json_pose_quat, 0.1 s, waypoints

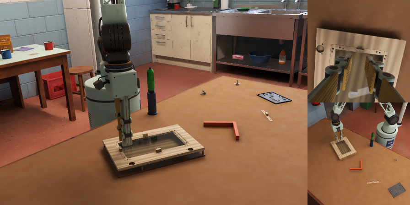R -76 -670 85, 0 1 -100, -7 100 1, 30. Base. Camera -254 -1656 574, 26 90 -35, 95 -30 -5
{"arm": {"position": [-0.076, -0.670, 0.085], "rotation": [0.000, 0.033, -0.999, -0.004], "gripper": 0.030}, "base": [0.000, 0.000, 0.000]}

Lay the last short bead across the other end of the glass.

{"arm": {"position": [-0.075, -0.670, 0.092], "rotation": [0.000, 0.031, -1.000, -0.005]}}
